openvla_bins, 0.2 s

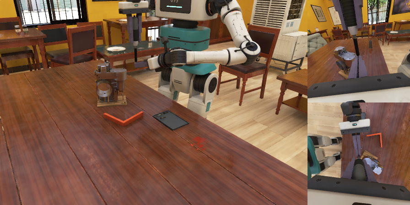R -88 -296 1114, 1 90 44, -84 25 -49, 30. L -79 -184 1161, -71 0 71, 67 -33 67, 3. Base. Camera 553, 1 -90 -44

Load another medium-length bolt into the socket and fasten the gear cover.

128 128 128 128 204 166 0 128 128 128 128 128 128 0 128 128 128
